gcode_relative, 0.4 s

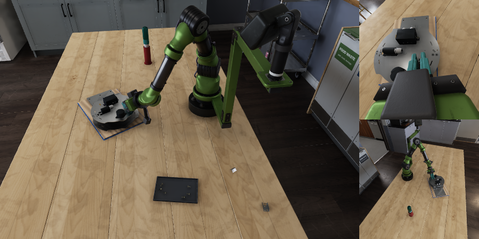R 368 32 75, 51 -64 -58, -78 -63 1, 11. Camera 250 957 765, -9 -75 -65, -99 13 0

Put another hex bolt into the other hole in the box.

G91 G1 X-2.1 Y1.2 Z-0.6 A-10.3 B-8.3 C0.7 S11.0
